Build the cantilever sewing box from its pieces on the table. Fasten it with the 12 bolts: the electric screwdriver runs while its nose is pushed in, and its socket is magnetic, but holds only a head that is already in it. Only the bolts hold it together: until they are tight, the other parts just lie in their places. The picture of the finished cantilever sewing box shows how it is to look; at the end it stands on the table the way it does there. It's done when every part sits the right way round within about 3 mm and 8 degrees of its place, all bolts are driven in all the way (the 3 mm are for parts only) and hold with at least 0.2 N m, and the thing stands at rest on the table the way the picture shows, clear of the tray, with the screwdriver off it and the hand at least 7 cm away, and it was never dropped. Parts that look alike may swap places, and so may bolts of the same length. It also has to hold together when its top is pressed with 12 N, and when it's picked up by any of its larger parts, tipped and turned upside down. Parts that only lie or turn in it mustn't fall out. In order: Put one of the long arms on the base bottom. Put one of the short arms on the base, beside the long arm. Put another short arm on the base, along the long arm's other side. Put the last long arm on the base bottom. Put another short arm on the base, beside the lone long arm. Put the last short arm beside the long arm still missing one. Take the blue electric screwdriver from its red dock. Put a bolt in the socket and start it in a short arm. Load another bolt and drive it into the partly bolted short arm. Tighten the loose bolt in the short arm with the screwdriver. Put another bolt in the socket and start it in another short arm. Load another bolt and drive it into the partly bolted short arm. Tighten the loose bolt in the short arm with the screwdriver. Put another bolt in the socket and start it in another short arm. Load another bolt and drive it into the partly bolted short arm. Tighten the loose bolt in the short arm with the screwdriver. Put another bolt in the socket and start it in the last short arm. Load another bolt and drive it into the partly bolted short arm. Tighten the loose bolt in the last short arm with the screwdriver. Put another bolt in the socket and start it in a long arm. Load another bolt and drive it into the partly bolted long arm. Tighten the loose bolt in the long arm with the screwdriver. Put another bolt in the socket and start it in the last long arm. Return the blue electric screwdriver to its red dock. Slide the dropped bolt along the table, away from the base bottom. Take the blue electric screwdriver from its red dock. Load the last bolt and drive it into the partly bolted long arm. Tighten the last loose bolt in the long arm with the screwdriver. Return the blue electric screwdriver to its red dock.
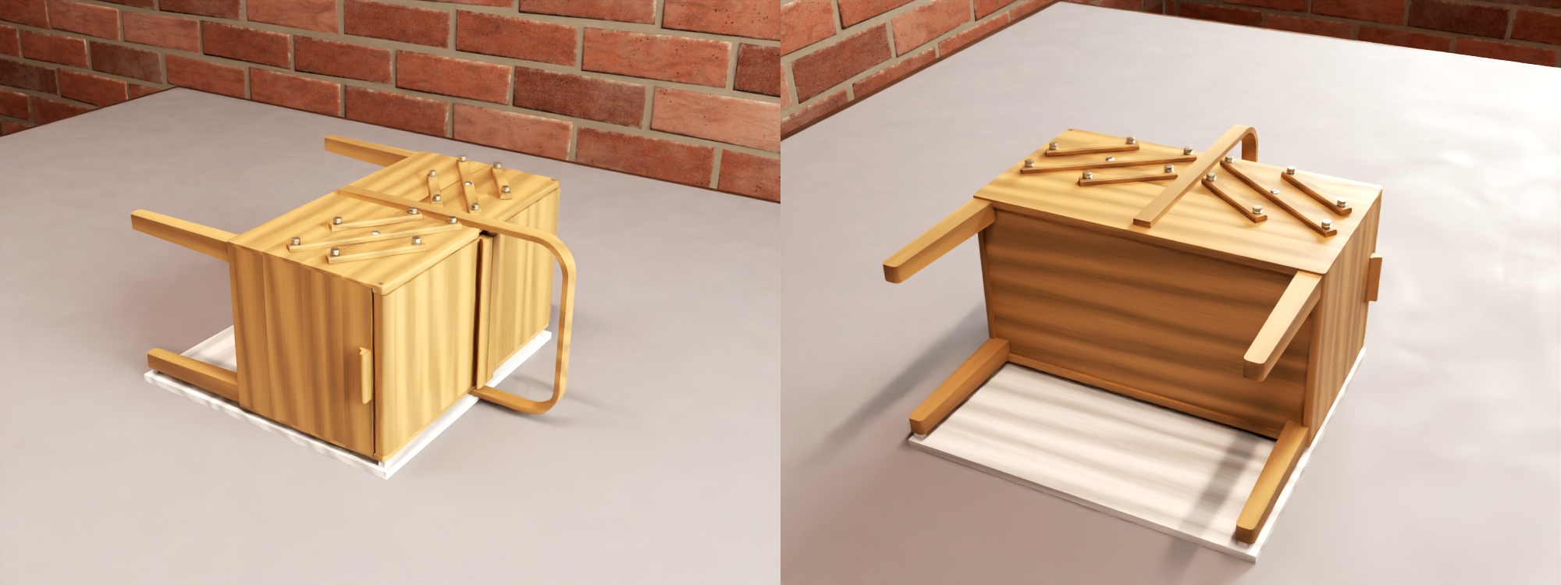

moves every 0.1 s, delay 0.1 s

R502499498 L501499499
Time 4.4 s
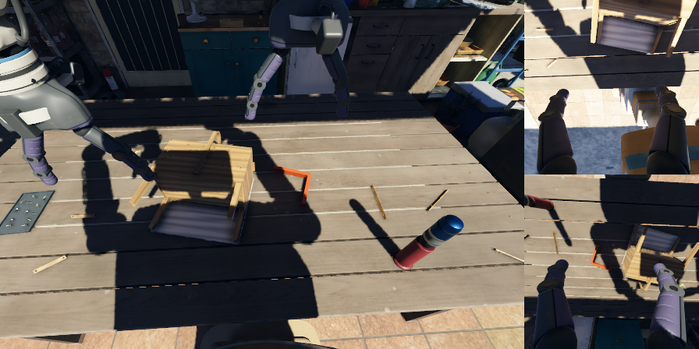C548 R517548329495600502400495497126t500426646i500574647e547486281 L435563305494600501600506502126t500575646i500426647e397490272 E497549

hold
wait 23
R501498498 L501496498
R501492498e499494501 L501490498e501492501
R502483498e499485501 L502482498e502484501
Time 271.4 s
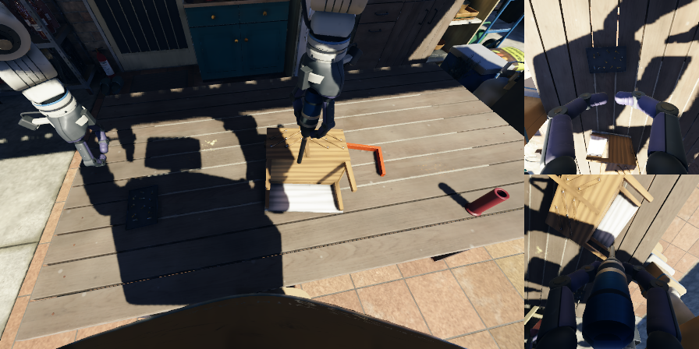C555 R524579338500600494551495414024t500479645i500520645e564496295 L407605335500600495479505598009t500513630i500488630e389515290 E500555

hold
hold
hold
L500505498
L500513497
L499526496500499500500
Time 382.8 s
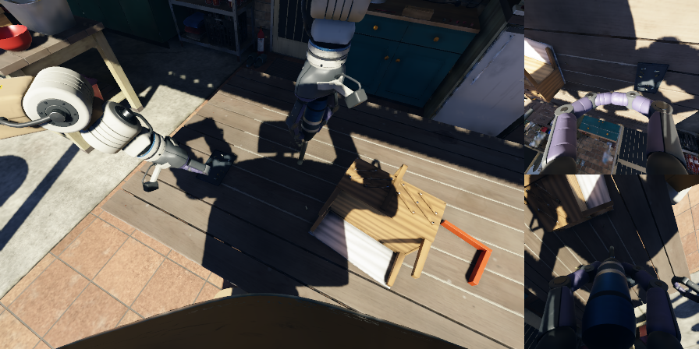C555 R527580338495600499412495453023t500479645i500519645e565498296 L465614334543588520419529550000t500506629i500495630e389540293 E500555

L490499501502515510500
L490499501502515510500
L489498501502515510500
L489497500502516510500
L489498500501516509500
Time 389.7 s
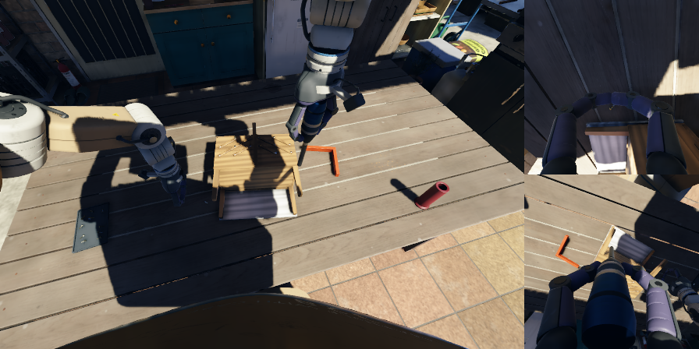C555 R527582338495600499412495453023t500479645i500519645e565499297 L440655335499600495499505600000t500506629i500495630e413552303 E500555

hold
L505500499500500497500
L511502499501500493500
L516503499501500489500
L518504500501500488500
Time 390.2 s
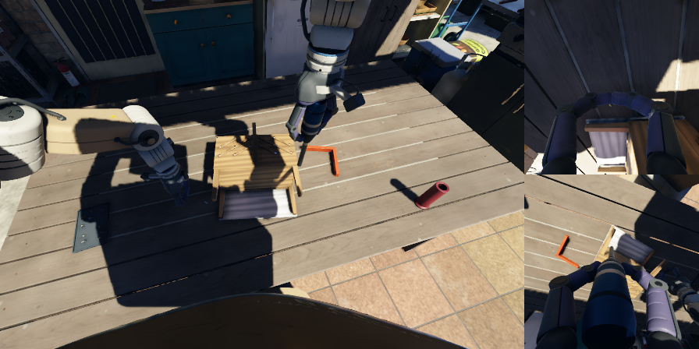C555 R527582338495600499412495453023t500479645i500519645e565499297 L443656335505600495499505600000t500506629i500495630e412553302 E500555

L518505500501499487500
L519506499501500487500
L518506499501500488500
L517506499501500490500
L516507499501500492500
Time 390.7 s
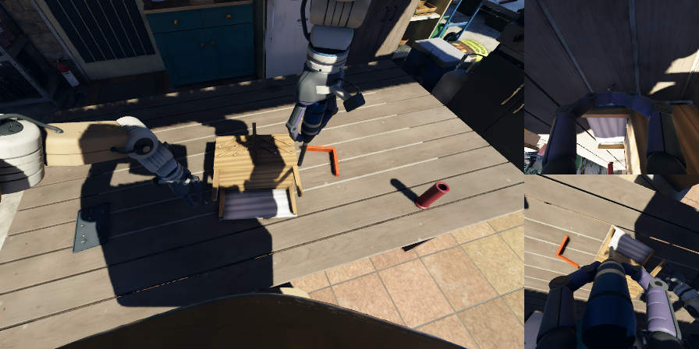C555 R527582338495600499412495453023t500479645i500519645e565499297 L453660335527596496500504600000t500506629i500495630e409558300 E500555

L514508499500500495500
L512509498
L510507498501500499500
L506504498
hold
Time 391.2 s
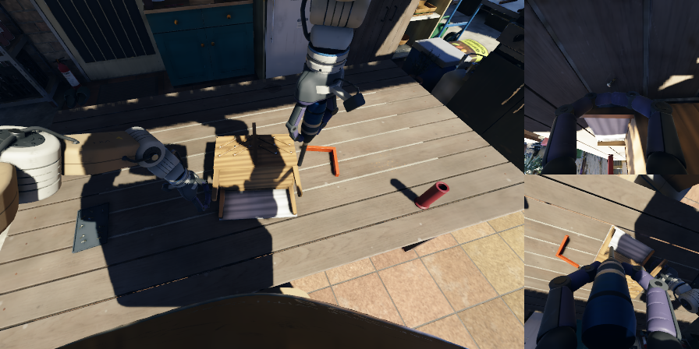C555 R527582338495600499412495453023t500479645i500519645e565499297 L459665335533594497500504600000t500506629i500495630e413563299 E500555

hold
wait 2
L501499499
L500500499
L500501499
L500502499
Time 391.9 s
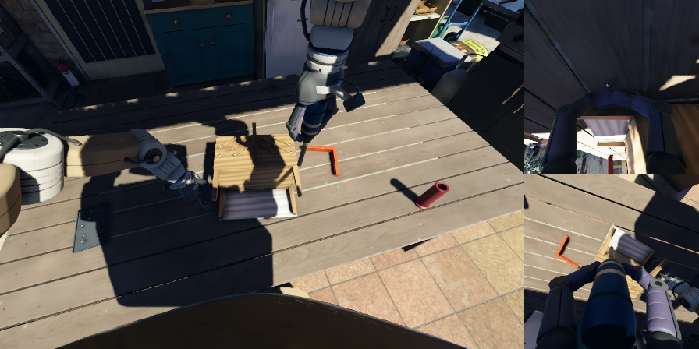C555 R527582338495600499412495453023t500479645i500519645e565499297 L459665336533594497500503600000t500506629i500495630e413564299 E500555

L501502498
L501501498
L500501499
L500501499
L501501499
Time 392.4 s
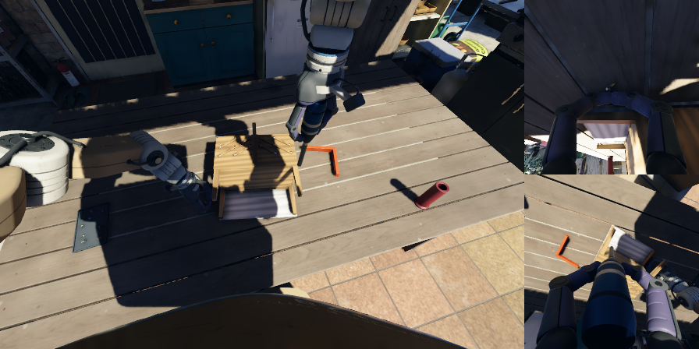C555 R527582338495600499412495453023t500479645i500519645e565499297 L459667336533594497500503600000t500506629i500495630e415565299 E500555

L501501499
hold
L500500498
L500498498
hold
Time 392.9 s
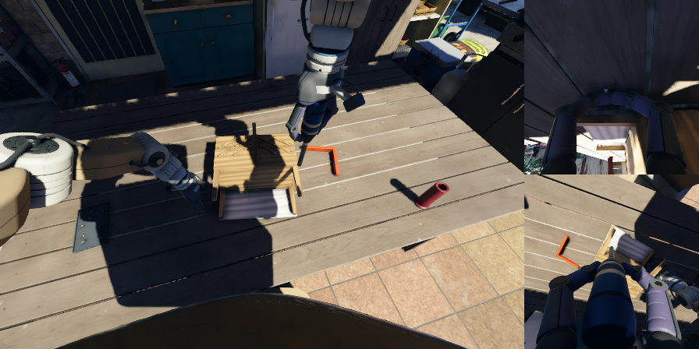C555 R527582338495600499412495453023t500479645i500519645e565499297 L459668336533594497500503600000t500506629i500495630e416566299 E500555

hold
hold
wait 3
L498498498
L494498497
L492498497
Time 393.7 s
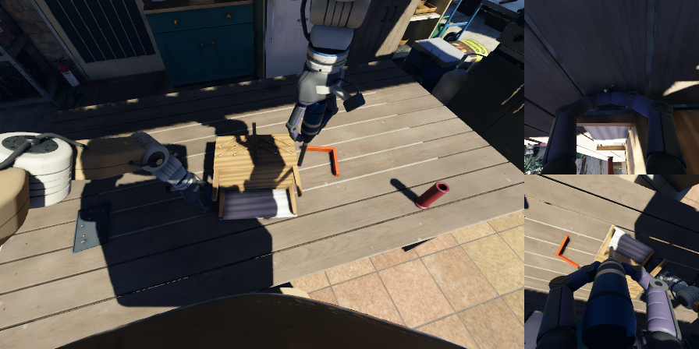C555 R527582338495600499412495453023t500479645i500519645e565499297 L459668336533594497500503600000t500506629i500495630e415565299 E500555

L491498498
L491497498
L491497498
L491498498
L491498498
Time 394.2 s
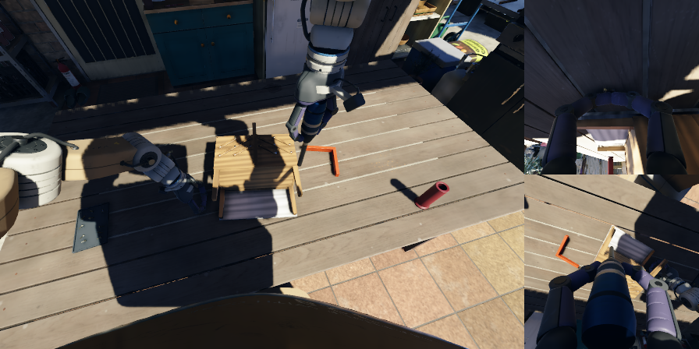C555 R527582338495600499412495453023t500479645i500519645e565499297 L454668335533594497500503600000t500506629i500495630e412565298 E500555

L491498497
L491498497
L491498498
L491498498
L491498498
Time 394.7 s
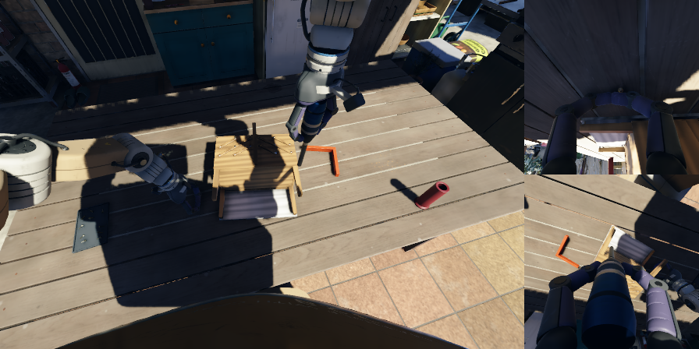C555 R527582338495600499412495453023t500479645i500519645e565499297 L449668335533594497500503600000t500506629i500495630e408564297 E500555

L491498498
L491498498
L492499499
L492499499
L492499498
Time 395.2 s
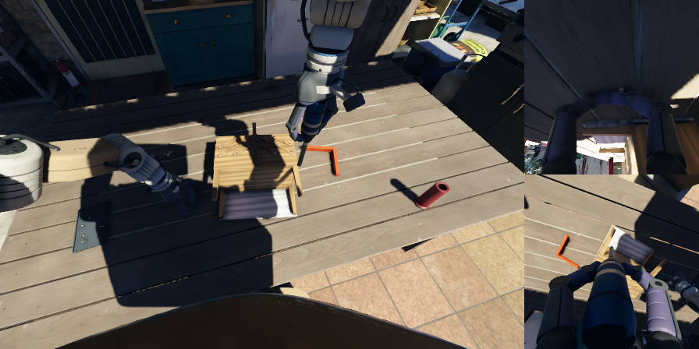C555 R527582338495600499412495453023t500479645i500519645e565499297 L444668335533594497500503600000t500506629i500495630e406564296 E500555

L495498498
hold
hold
hold
hold
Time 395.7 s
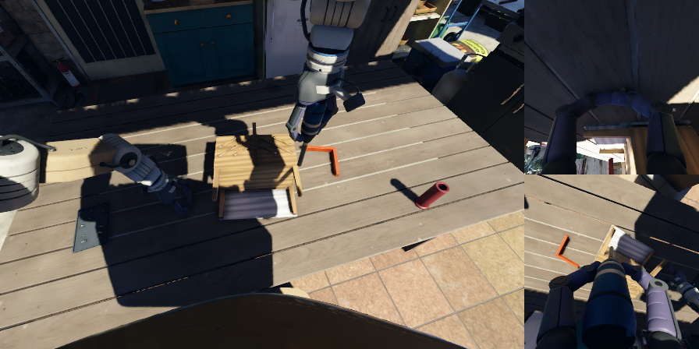C555 R527582338495600499412495453023t500479645i500519645e565499297 L442668335533594497500503600000t500506629i500495630e405564296 E500555

L501494498499500503500t500498500i500504498
L502487499499500509500
L502480499499500515500t500499499i500503498
L503476498499500518500t500502500i500500499
L503475498499500519500t500506501i500495500
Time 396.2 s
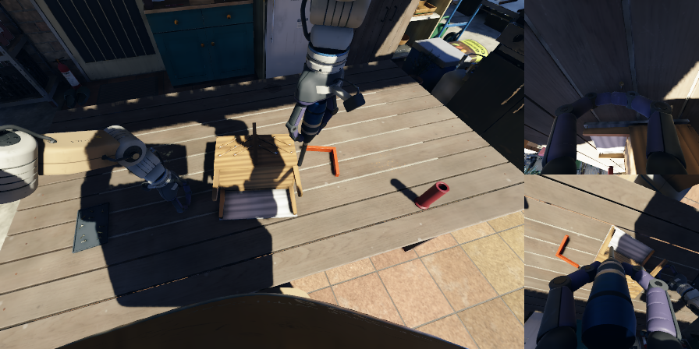C555 R527582338495600499412495453023t500479645i500519645e565499297 L442664335522597496500504600000t500506629i500495630e407560298 E500555

L502478498499500517500t500506501i500493500
L501484498499500512500
Lt500502500
hold
L500498498500500501500
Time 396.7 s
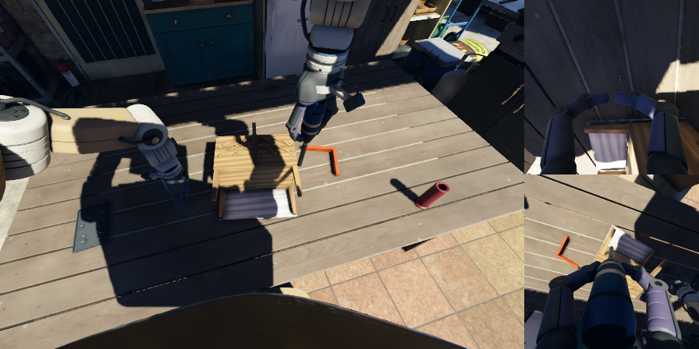C555 R527582338495600499412495453023t500479645i500519645e565499297 L441656335499600495498505600007t500512630i500489630e414553303 E500555

hold
L501498499
hold
hold
hold
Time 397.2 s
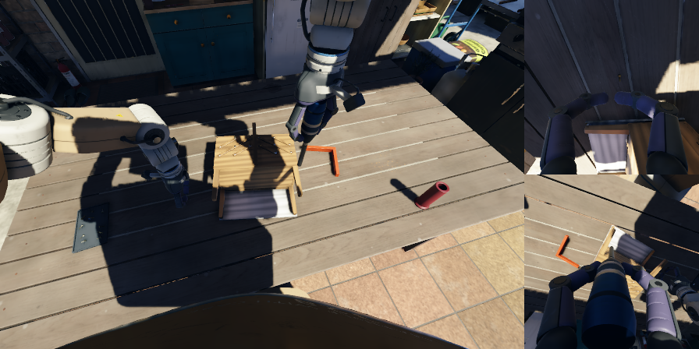C555 R527582338495600499412495453023t500479645i500519645e565499297 L442656335498600495498505600008t500512630i500488630e415553303 E500555

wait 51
L500498500
L500497504500499500500
L501498508500498500500
L501505508500498500500
L500511505
L501512502
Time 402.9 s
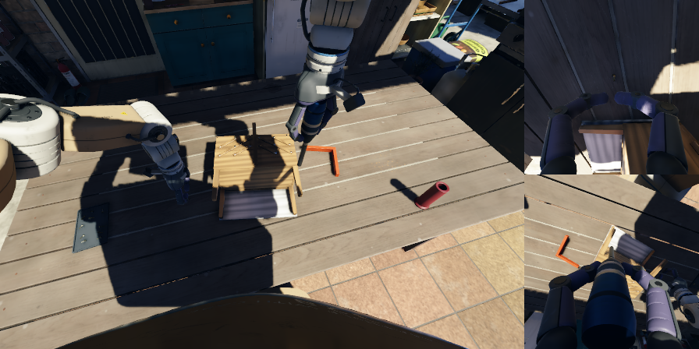C555 R527582338495600499412495453023t500479645i500519645e565499297 L442657338499600494496505600008t500512630i500488630e418554304 E500555

L501509499
L500504498
hold
hold
hold
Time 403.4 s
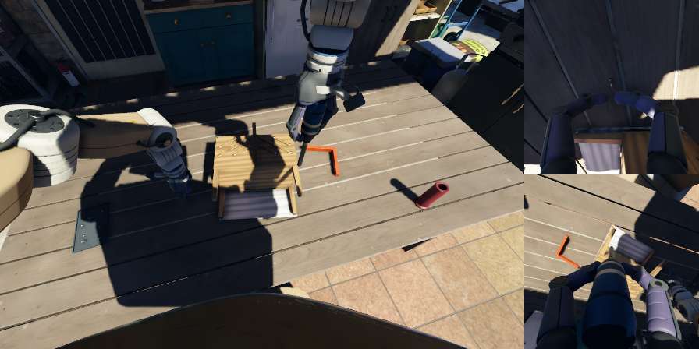C555 R527582338495600499412495453023t500479645i500519645e565499297 L442661339499600495496505600008t500512630i500488630e422557303 E500555

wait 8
L500499498500499501500
L499503498499497504500
L499506498499495506500
L498507498499494508500
L497510496499493510500
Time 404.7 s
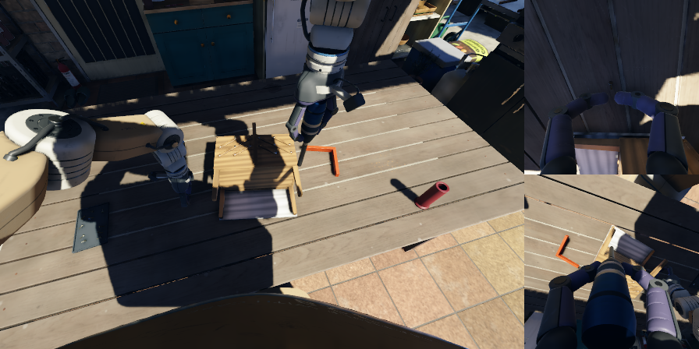C555 R527582338495600499412495453023t500479645i500519645e565499297 L441664339492599493490506599008t500512630i500488630e429561303 E500555

L496510495499494510500e548523488
L499505498500496507500
L502499500
hold
hold
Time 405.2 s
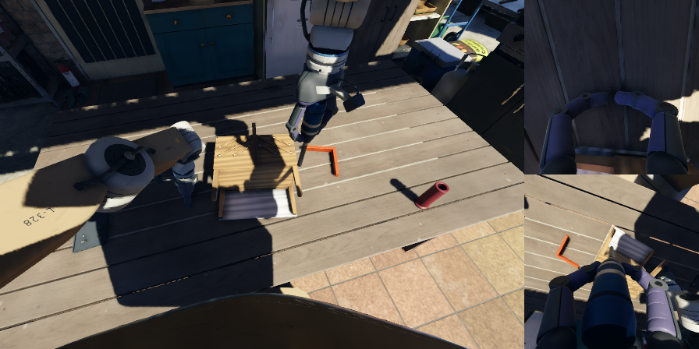C555 R527582338494600499412495453023t500479645i500519645e565499297 L440668339483598491483506598008t500512630i500488630e444568298 E500555

hold
hold
L500498496
L499499496
L499500496
L499501496
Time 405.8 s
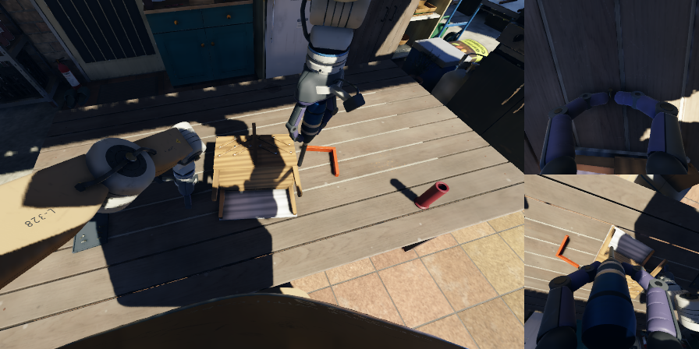C555 R527582338494600499412495453023t500479645i500519645e565499297 L440668339482598491483506598008t500512630i500488630e445569298 E500555

L500501495
L500501496
L500497496
L500496496i500499501
Lt500501501
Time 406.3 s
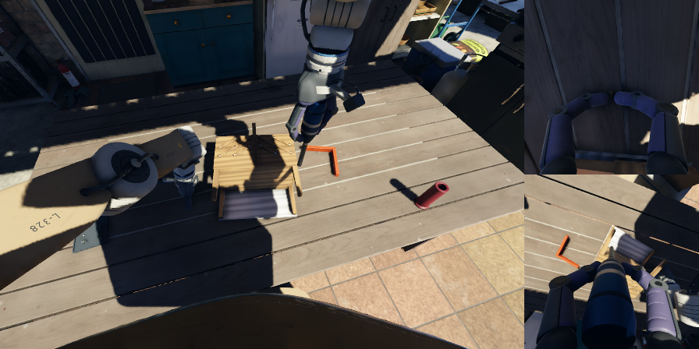C555 R527582338494600499412495453023t500479645i500519645e565499297 L440669339482598491483506598007t500512629i500488630e445570298 E500555

Li500500501
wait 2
Lt500495500i500505500
hold
Li500505500
Lt500496500i500505500
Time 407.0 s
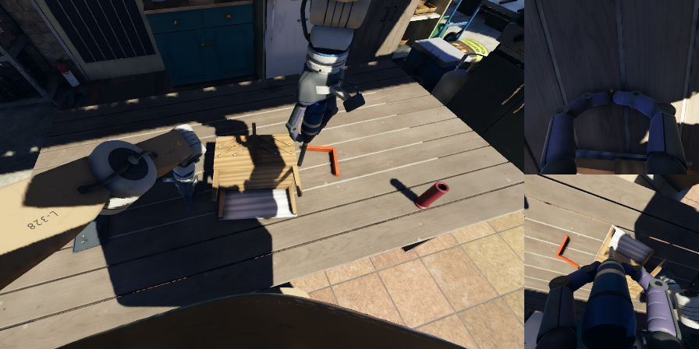C555 R527582338494600499412495453023t500479645i500519645e565499297 L440669339482598491483506598002t500509630i500491631e445569298 E500555

Lt500501500i500501500
Lt500499499i500504498
Lt500498498i500505497
hold
hold
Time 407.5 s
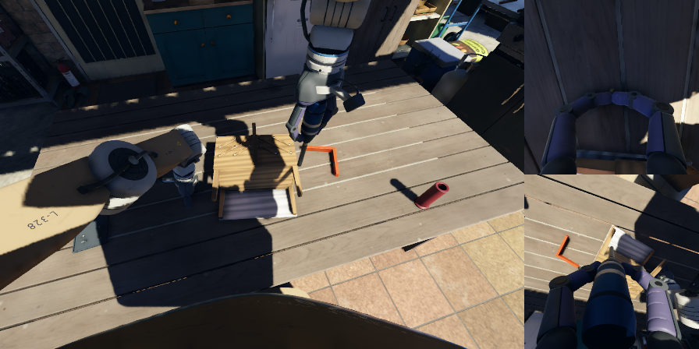C555 R527582338494600499412495453023t500479645i500519645e565499297 L440669339482598491483506598000t500508630i500494630e445569298 E500555

hold
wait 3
L499494496501499500500
L499488496
L499479495501492500500
L500469495503482499500
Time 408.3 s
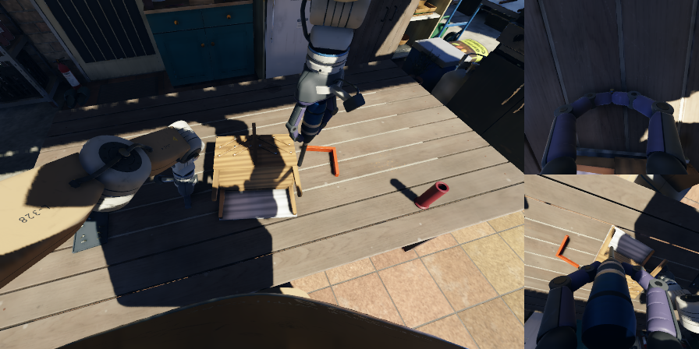C555 R527582338494600499412495453023t500479645i500519645e565499297 L440667339482598492482505598000t500508630i500494630e442567299 E500555

L500458496505471497500
L500450498506463496500
L499447498505457495500e464471504
L499448497505455495500e470467503
L502452495504456493500e475465501
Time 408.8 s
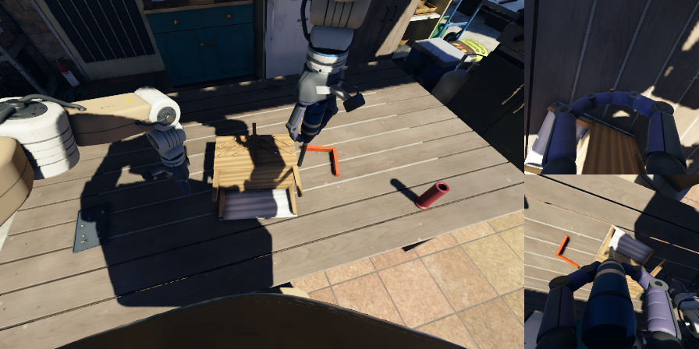C555 R527582337494600499412495453023t500479645i500519645e565499297 L442646341492599495435499576000t500508630i500494630e420552304 E500555

L506455495503458492500e478465498
L511460494503459489500e478467496
L514467492502460488500e477476493
L519471493502463485500
L522479491502465483500
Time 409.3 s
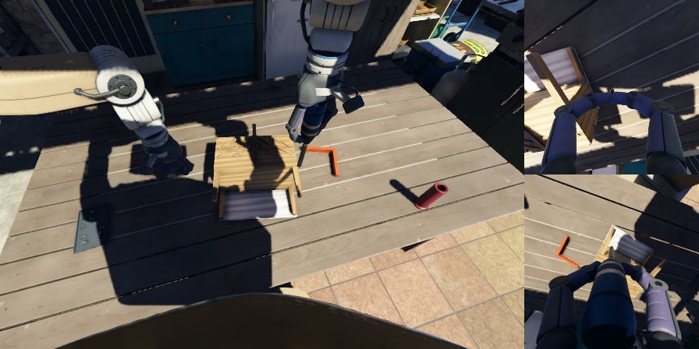C555 R527583338494600500412495453023t500479645i500519645e565499297 L447625342509599504401509512000t500508630i500494630e405536302 E500555

L526481493502468481500
L529486492501470480500
L530490492500473479500t500497498
L532494491500475478500
L532497491499477477500
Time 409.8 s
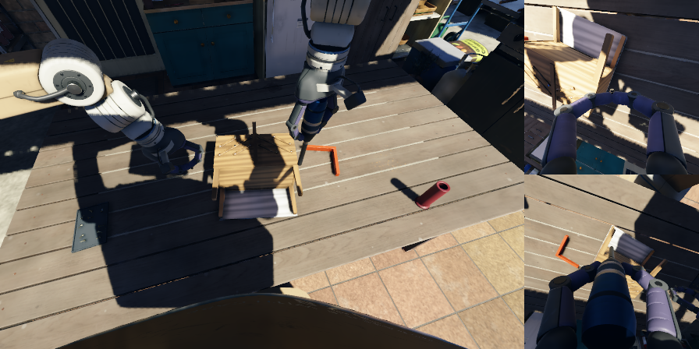C555 R527581338495600499412495453023t500479645i500519645e565499297 L461614341538590521422544456000t500508630i500494630e391541294 E500555

L532498491498478476500
L532498492497479475500
L534498491496479474500
L534498491495481474500
L534498491494482473500
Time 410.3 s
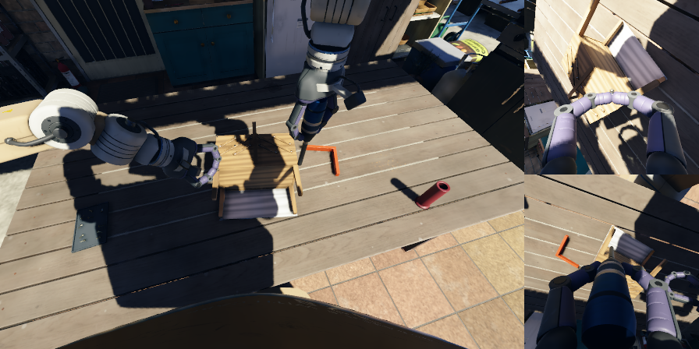C555 R527581338495600499412495453023t500479645i500519645e565499297 L475612339559572536463564432000t500508630i500494630e386552289 E500555

L533498492493484473500
L533498492493485472500
L534498491492486471500e509536482
L534498491491488471500
L534498492490490470500
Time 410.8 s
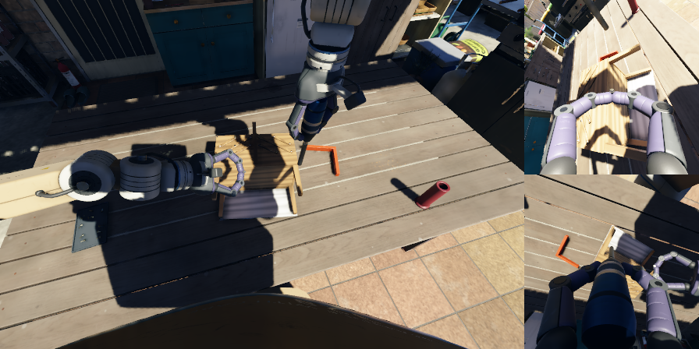C555 R527582338495600499412495453023t500479645i500519645e565499297 L492612335577542548521555419000t500508630i500495630e389574279 E500555

L534499493489491470500
L535499494489493471500
L535500494490495473500
L535501496491496476500
L533503500493498481500
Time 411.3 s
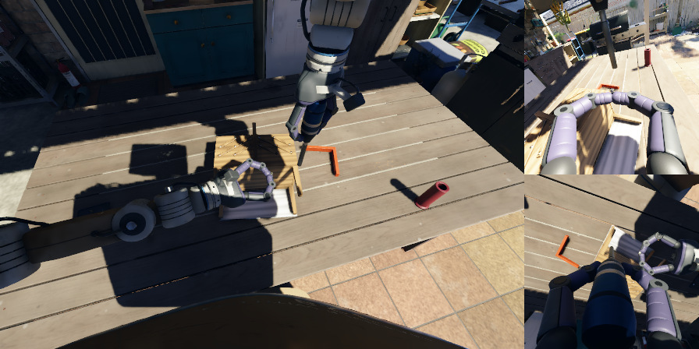C555 R527582338495600499412495453023t500479645i500519645e565499297 L508612333584514553550523416000t500507630i500495630e399589272 E500555

L531504504495499486500e536514500
L528505506497499491500
L524504507
L519504507499500499500
L512502504
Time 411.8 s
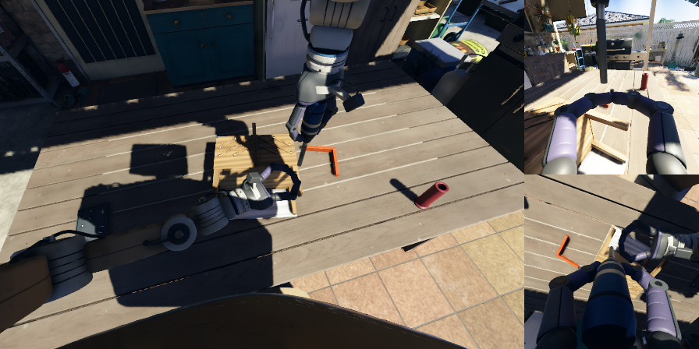C555 R527583338495600499412495453023t500479645i500519645e565499297 L524615336584499554554503416000t500507630i500495630e418597272 E500555

L505500501500500500500
hold
hold
hold
hold
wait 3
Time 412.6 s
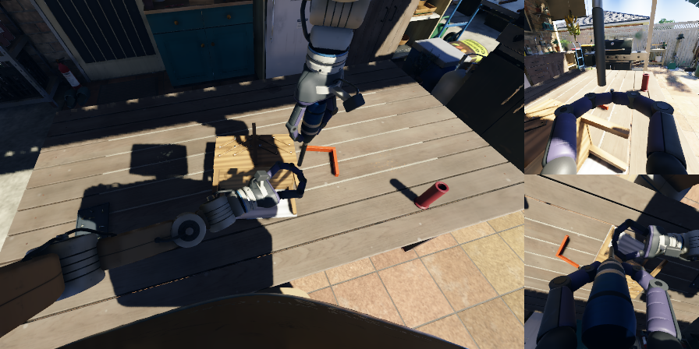C555 R527582338494600499412495453023t500479645i500519645e565499297 L526616337584499554554503416000t500507630i500495630e420597272 E500555

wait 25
Lt500496497i500505497
L499498502t500494496i500509495
L498497505t500493496
L498496506
L498496504
L498496503i500510494
L499495501
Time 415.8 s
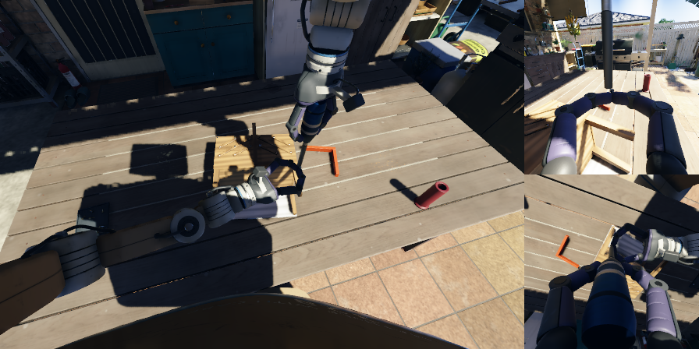C555 R527582338494600499412495453023t500479645i500519645e565499297 L525615339584499554554503416000t500507630i500494630e419596273 E500555

hold
L500496499
hold
hold
Lt500493495
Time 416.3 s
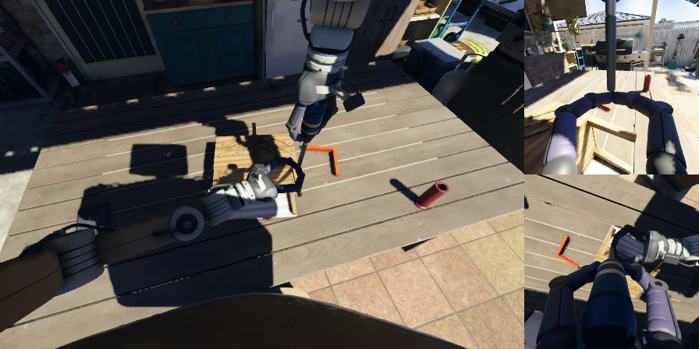C555 R527582338494600499412495453023t500479645i500519645e565499297 L524614340584499554554503416000t500507630i500495630e419596274 E500555

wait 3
R501499498500498500500
R501499499500480500500
R502499499500459500500
R501498500500447500500
R501498500500445500500
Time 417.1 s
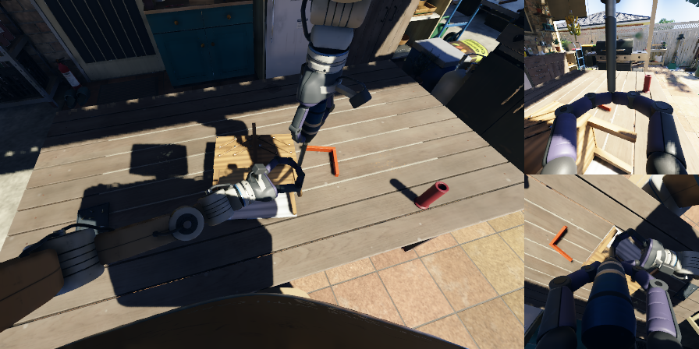C555 R526582338495600498429495429023t500479645i500519645e565498296 L524614340584499554554503416000t500507630i500494630e419596273 E500555

R501498501501444500500
R501498501501445500500
R500498500500444500500
R499498500500450500500e496501500
R500498499501485501500
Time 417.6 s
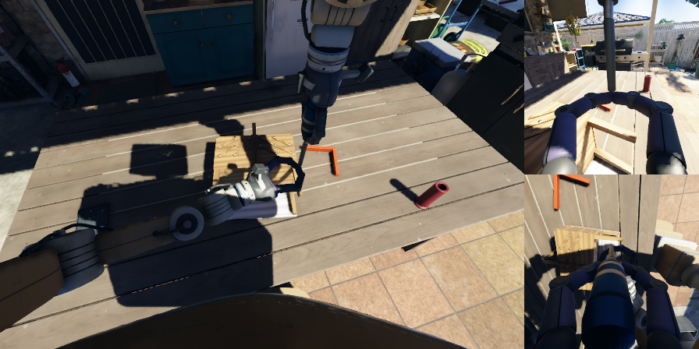C555 R525582338499600494521494402023t500479645i500519645e562494293 L524614340584499554554503416000t500507630i500494630e419596274 E500555

R501499498501526501500
R501499497500550500500
R500499496500556500500
R500499496500555500500
R500499497500554500500e502508505
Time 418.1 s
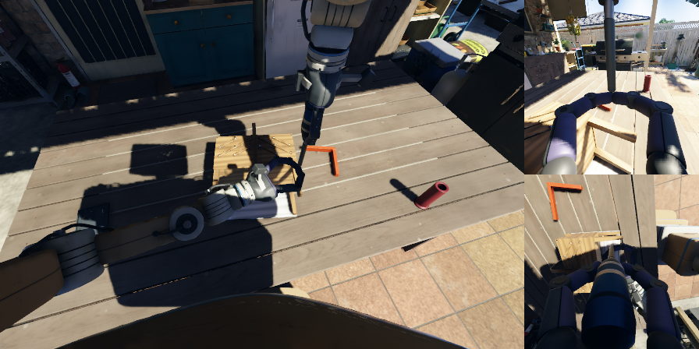C555 R525583338497600495483495402023t500479645i500519645e564498296 L524614340584499554554503416000t500507630i500494630e419596273 E500555

R500499497500556500500
R499498497500554500500e499504502
R499498498500536500500
hold
R500498498
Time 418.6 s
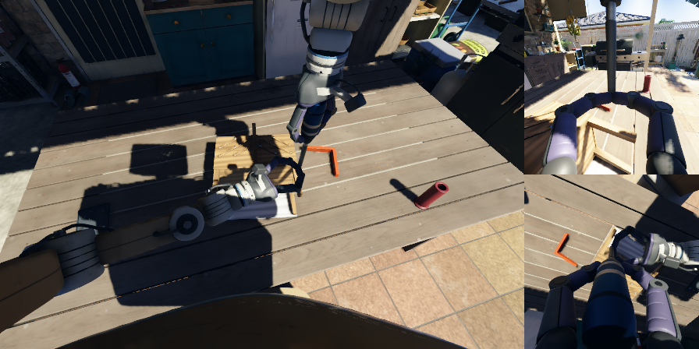C555 R527583338495600499412495452023t500479645i500519645e565501298 L524614340584499554554503416000t500507630i500494631e419596273 E500555

hold
R501498498500500501500
Lt500494496i500509494
L500498499t500495496i500507495
Lt500496497i500507496
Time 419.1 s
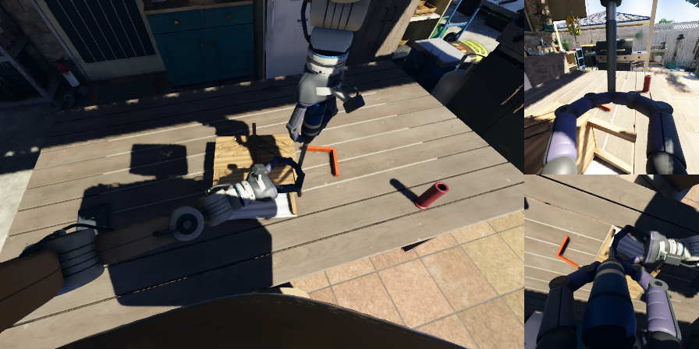C555 R527583338494600499412495453023t500479645i500518645e565501298 L524614340584499554554503416000t500507630i500494631e419596273 E500555

Li500506496
L500498500
L500499500t500497498i500505497
L500501499
L500504499
L500506499
